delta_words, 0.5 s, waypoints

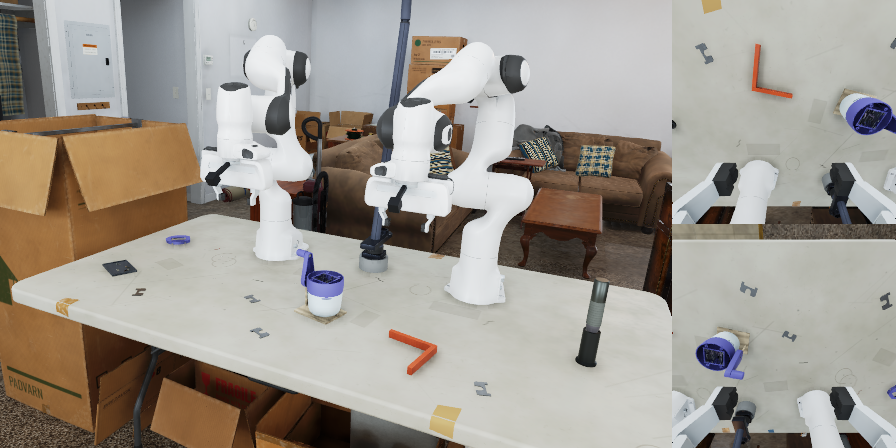R -245 331 1316, 0 100 0, -91 0 42, 80. L 178 343 1181, 0 100 0, -91 0 42, 80. Camera 662, 1 28 96, 100 -4 0

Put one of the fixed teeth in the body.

R right 1 down 29 away 8 cw 2 close 16
